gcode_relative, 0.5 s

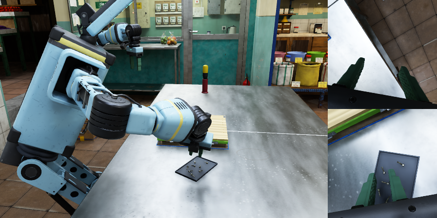R 443 -401 58, 22 46 -86, 80 -59 -12, 24. L 399 302 267, 0 0 -100, -28 96 0, 66. Base. Camera 37 -1216 563, 31 89 -34, 94 -34 -3

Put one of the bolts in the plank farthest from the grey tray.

T1 G91 G1 X1.9 Y8.0 Z-13.4 A11.0 B-14.7 C8.0 S24.2
